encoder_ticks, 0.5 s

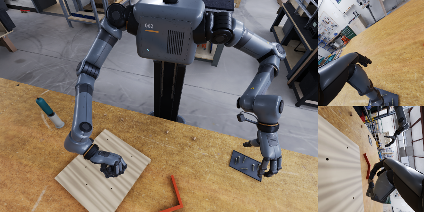R joints 32 33 -34 79 96 -54 -110, 630 -72 849, 53 37 -77, -37 91 18, 0, tips 17 35 107, 25 57 108, 6 45 64, -14 43 56. L joints -24 66 5 127 32 -65 58, 456 446 951, 0 0 -100, -90 -43 0, 96, tips 17 13 122, 29 -106 123, 6 -107 125, -18 -107 121. Torso joints 707. Base. Camera 780 136 1542, -63 -15 -76, -25 97 2
2413,2428,1666,2947,3142,1433,795,0,17,35,107,25,57,108,6,45,64,-14,43,56,1771,2803,2106,3496,2408,1305,2704,96,17,13,122,29,-106,123,6,-107,125,-18,-107,121,707,0,0,2048

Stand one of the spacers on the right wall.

2388,2359,1751,2837,3195,1499,590,0,18,40,105,25,51,105,6,45,64,-13,42,57,1771,2804,2105,3496,2408,1305,2704,96,17,13,122,29,-106,123,6,-107,125,-18,-107,121,707,0,0,2048
